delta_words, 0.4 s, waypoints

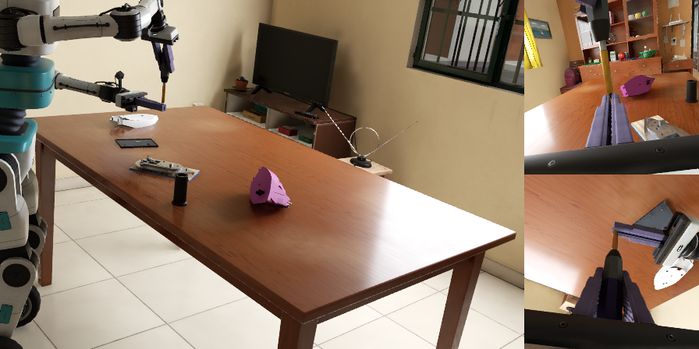R -300 396 2241, 19 89 42, -91 0 41, 29. L -307 543 2235, 88 1 -48, -48 0 -88, 3. Base. Camera 726, 4 32 95, 99 -12 0

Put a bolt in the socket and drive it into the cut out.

R down 2 close 10 L left 1 up 5 away 1 tipright 1 open 3 B500500500
